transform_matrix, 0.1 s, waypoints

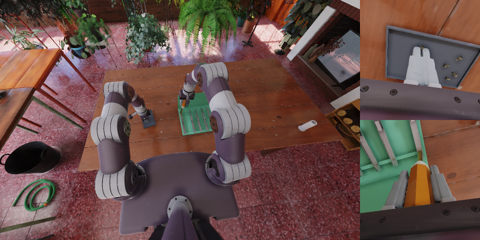R 536 -100 901, 4 16 -99, 0 99 16, 35. L 500 195 775, 0 0 -100, 97 26 0, 2. Base. Camera 9 -9 1593, 49 -6 -87, -12 -99 0
right matrix: -0.999 -0.002 0.042 0.536 0.004 0.988 0.156 -0.100 -0.042 0.156 -0.987 0.901; gripper: 0.035
left matrix: -0.258 0.966 -0.001 0.500 0.966 0.258 0.001 0.195 0.001 0.000 -1.000 0.775; gripper: 0.002
base: 0.000 0.000 0.000

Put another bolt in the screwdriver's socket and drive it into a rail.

right matrix: -0.998 -0.005 0.057 0.534 0.008 0.975 0.223 -0.111 -0.057 0.223 -0.973 0.900; gripper: 0.025
left matrix: -0.258 0.966 -0.005 0.500 0.966 0.258 -0.006 0.196 -0.004 -0.006 -1.000 0.774; gripper: 0.000
base: 0.000 0.000 0.001
